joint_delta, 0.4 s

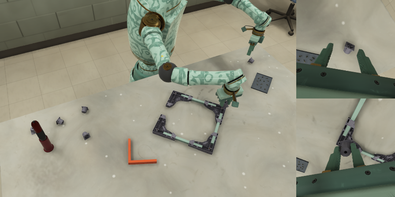R joints 89 53 -66 71 129 -120 -73, 587 -388 135, -2 19 -98, -76 -64 -10, 25. L joints 96 26 -87 68 121 -100 65, 624 154 86, -1 -13 -99, 13 98 -13, 59. Torso joints 224. Base. Camera 590 -1281 1086, -28 60 -75, 90 43 0

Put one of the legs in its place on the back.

R457485582366375472027475 L499468485465465458409498 B500500500
